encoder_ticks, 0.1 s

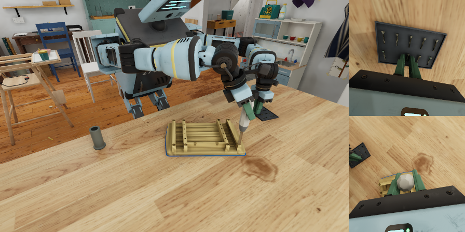R joints 133 5 -94 43 108 -66 -18, 729 0 179, 29 41 -86, 81 -58 0, 30. L joints 120 45 -93 85 -93 84 -70, 589 297 15, 0 0 -100, 94 -35 0, 12. Torso joints 303. Base. Camera 1020 -490 506, -70 46 -55, 56 83 -1
3562,2104,978,2539,3271,1297,1846,30,3410,2565,987,3015,995,3002,1246,12,303,0,0,2048

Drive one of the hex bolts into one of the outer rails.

3557,2105,976,2541,3268,1302,1845,0,3410,2564,987,3012,995,3002,1245,12,303,0,0,2048
